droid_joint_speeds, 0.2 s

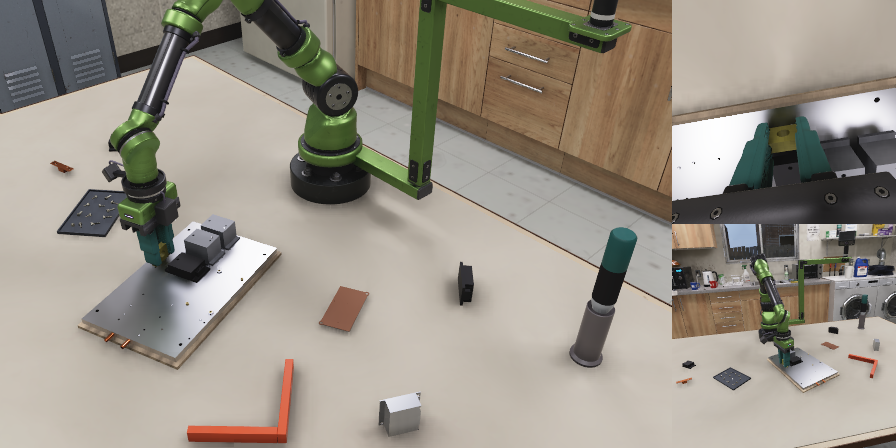R joints 18 33 25 107 -33 52 -109, 410 13 40, -1 0 -100, -93 -37 1, 26. Camera 781 890 757, -54 -60 -59, -74 67 0

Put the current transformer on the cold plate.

[0.00, 0.01, 0.00, 0.00, 0.00, -0.01, 0.01, 1.00]
